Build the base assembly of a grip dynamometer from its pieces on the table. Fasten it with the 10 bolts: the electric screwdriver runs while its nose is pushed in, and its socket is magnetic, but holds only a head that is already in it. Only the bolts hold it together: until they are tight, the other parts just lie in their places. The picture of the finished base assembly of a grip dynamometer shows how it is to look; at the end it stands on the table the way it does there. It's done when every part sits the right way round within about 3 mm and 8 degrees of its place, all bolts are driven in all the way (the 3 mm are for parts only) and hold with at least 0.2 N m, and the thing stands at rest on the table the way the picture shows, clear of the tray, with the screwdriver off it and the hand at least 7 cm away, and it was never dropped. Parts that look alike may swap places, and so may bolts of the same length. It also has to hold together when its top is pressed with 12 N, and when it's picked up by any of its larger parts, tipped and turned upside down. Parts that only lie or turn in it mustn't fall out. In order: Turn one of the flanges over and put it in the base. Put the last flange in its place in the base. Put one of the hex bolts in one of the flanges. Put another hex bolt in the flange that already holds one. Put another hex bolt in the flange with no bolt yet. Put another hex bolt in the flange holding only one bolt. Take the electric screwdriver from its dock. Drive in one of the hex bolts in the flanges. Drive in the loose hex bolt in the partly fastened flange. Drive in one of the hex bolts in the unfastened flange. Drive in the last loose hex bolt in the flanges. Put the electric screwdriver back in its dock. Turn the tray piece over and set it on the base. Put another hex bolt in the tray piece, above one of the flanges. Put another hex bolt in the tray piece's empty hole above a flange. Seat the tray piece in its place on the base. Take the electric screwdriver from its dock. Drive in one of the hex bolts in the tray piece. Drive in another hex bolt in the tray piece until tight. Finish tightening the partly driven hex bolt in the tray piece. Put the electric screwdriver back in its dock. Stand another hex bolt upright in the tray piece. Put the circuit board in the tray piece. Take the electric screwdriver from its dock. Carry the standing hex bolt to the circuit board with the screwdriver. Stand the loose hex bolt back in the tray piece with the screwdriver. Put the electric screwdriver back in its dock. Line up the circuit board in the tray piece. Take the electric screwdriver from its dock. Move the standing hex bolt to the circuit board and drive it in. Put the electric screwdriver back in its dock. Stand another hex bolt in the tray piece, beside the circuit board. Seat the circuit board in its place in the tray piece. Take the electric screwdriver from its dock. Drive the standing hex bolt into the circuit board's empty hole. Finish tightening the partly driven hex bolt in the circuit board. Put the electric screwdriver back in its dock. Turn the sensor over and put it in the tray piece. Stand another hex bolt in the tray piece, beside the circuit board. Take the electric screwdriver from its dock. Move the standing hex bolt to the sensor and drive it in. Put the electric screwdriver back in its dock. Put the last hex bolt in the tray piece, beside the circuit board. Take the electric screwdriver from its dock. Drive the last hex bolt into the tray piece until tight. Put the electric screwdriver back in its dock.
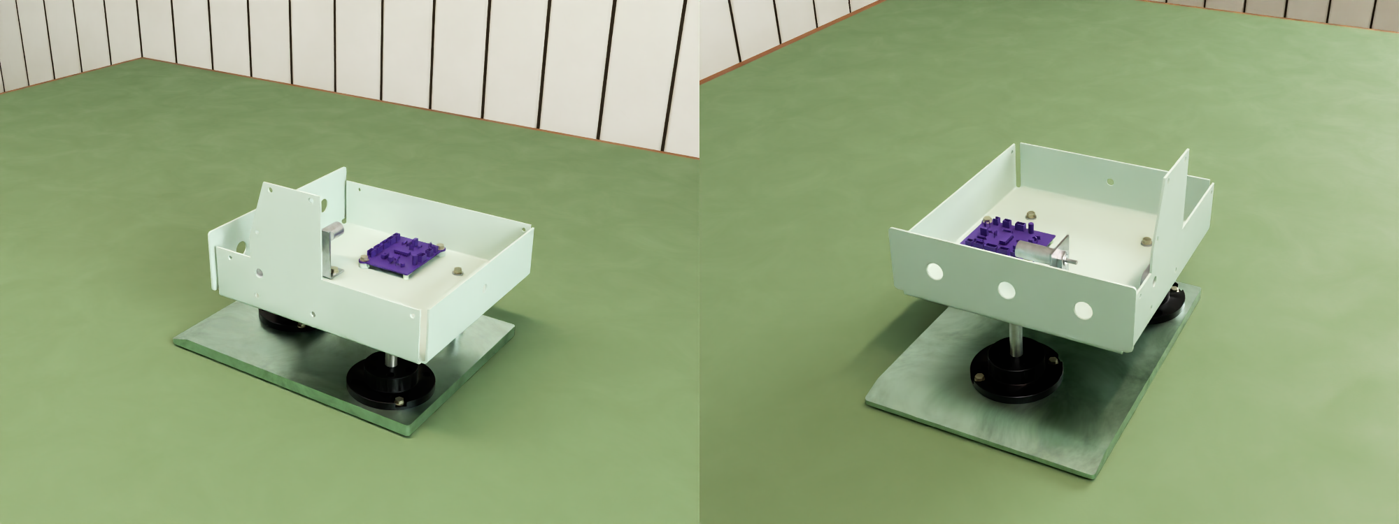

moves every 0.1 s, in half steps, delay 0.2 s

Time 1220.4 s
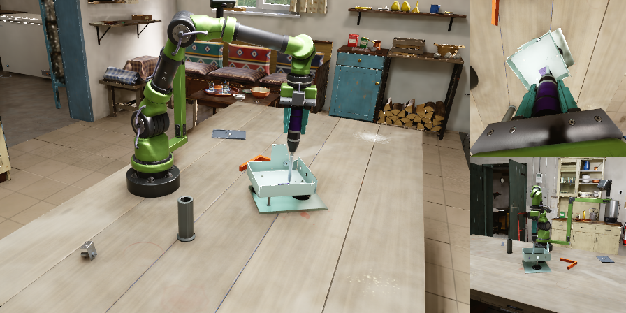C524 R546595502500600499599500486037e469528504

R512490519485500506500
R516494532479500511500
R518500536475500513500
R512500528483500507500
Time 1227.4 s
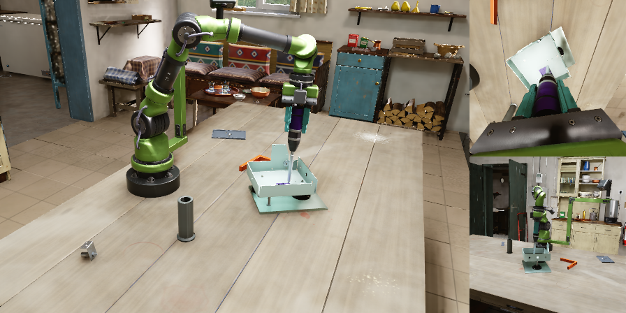C524 R547596504499600497599501486037e470529504

R499502498
hold
hold
hold
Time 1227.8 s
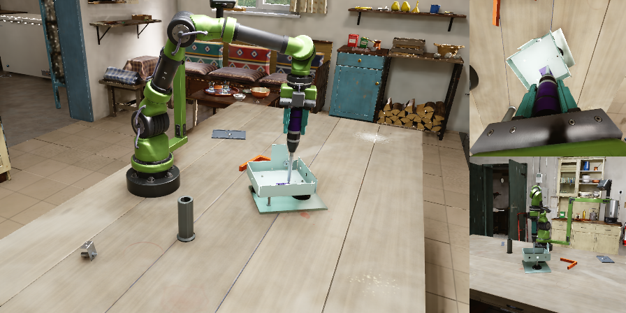C524 R546596502500600500599500486037e469529504

hold
hold
R497500499
R501492502
R503488507496500502500
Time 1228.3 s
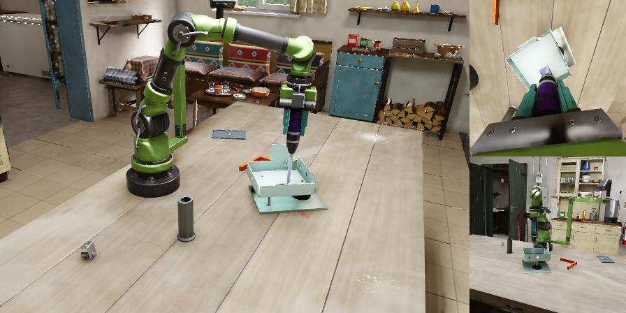C524 R546596502499600499599500486037e469529504

R510488518489500505500
R515492529480500509500
R518498536474500511500
R515500530480500509500
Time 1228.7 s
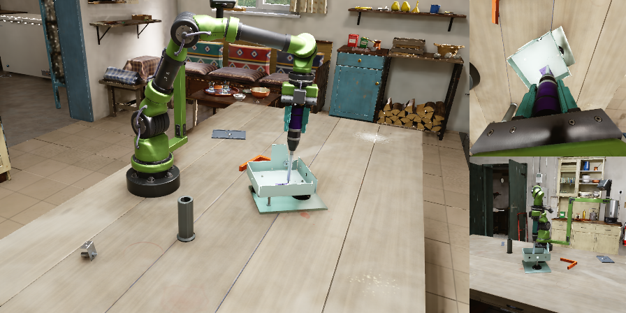C524 R548595505496600491599503486037e473530506

R509500516491500504500
R502498504
hold
hold
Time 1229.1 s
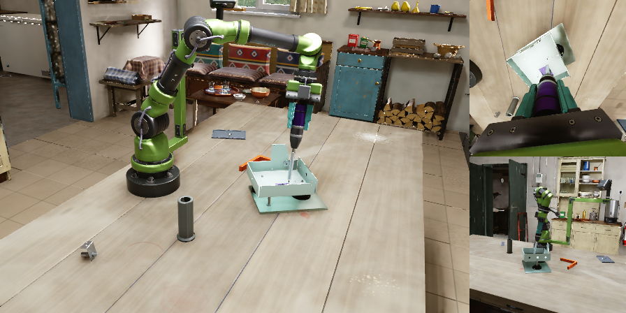C524 R550595509492598482599506485037e478532509

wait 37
R501498497
R500500496
hold
R500502500
hold
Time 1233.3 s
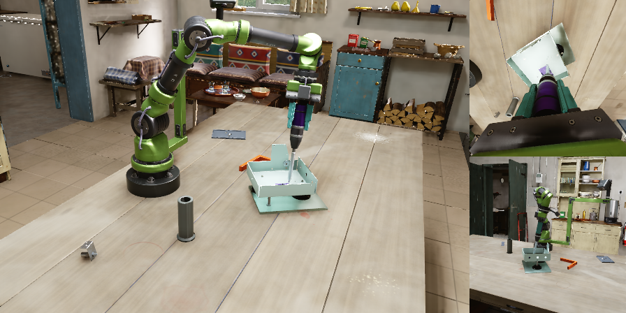C524 R550595509492598482599506485037e478532508

R500502500
R500502500
hold
R501500502
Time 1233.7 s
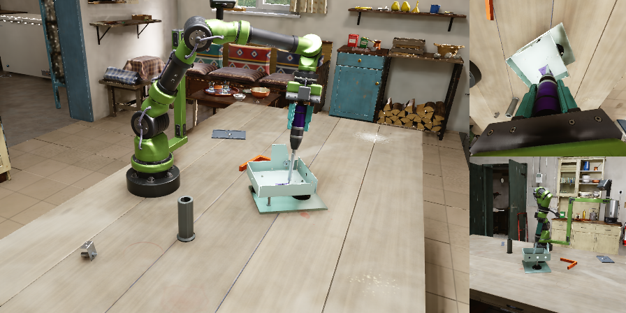C524 R550596509492598482599505485037e478532508

hold
R501500502
R502500504
hold
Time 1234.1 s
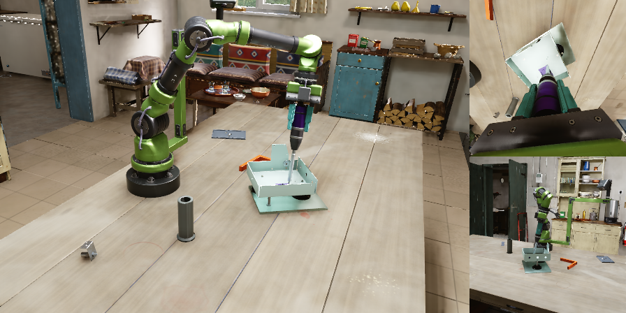C524 R550596509492598482599506485037e478532508

hold
hold
R499500498
R497500493507500497500
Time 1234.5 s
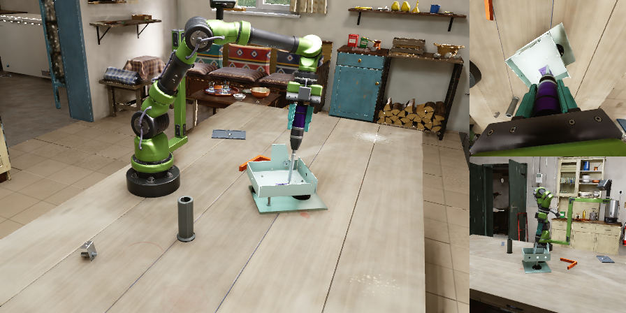C524 R550596509492598481599506485037e478532509

R493498483513500494500e480494478
R490498478517500493500
R490500476517500493500
R489500474516500491500
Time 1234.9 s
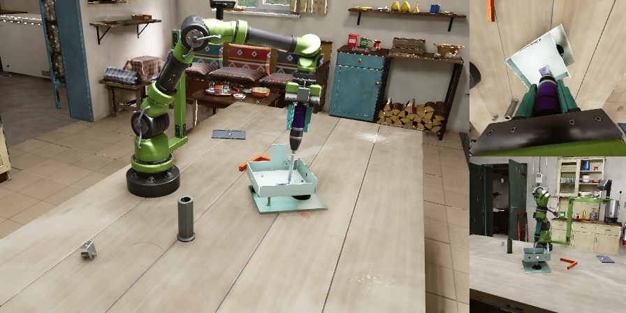C524 R548596506496599491599503486037e474531505

R488502477514500492500
R494502485
R498502494502500499500
R499502498
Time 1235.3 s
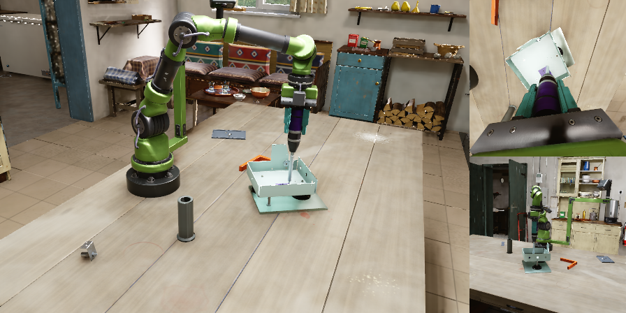C524 R547595502500600499599500486037e469529503

hold
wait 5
R499498498
R502494504494500502500
R506492515487500506500
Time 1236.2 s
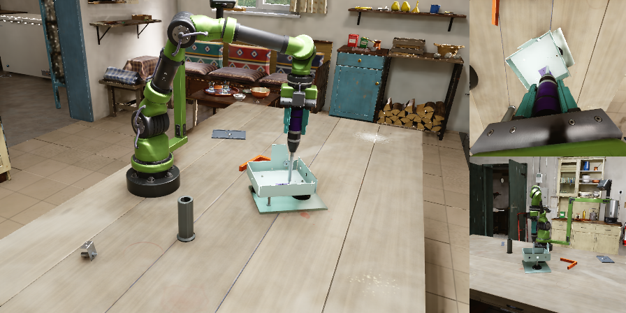C524 R547595502500600500599500486037e469529503

R512492528482500508500
R517496534476500510500
R516500532478500510500
R510500518
